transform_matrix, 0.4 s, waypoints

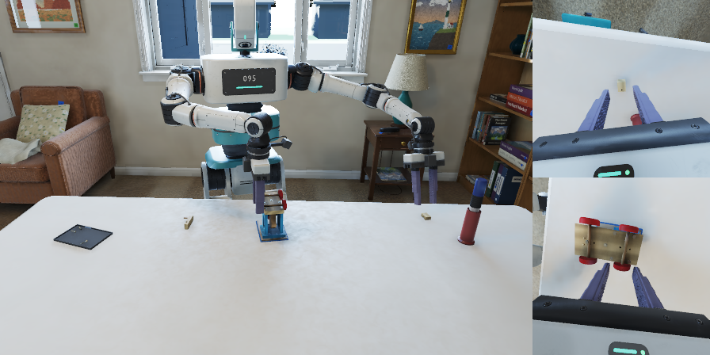R 547 -61 114, -7 0 -100, 99 -9 -7, 48. L 560 532 59, 34 -1 -94, 2 100 -1, 49. Base. Camera 1511 -280 642, -89 22 -40, 24 97 0
right matrix: 0.087 0.993 -0.074 0.547 0.996 -0.087 0.004 -0.061 -0.002 -0.075 -0.997 0.114; gripper: 0.048
left matrix: -0.940 0.021 0.340 0.560 0.018 1.000 -0.012 0.532 -0.340 -0.005 -0.940 0.059; gripper: 0.049
base: 0.000 0.000 0.000

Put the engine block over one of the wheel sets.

right matrix: 0.087 0.993 -0.076 0.544 0.996 -0.087 -0.003 -0.070 -0.010 -0.075 -0.997 0.154; gripper: 0.057
left matrix: -0.935 0.096 0.340 0.562 0.090 0.995 -0.033 0.533 -0.342 0.000 -0.940 0.037; gripper: 0.036
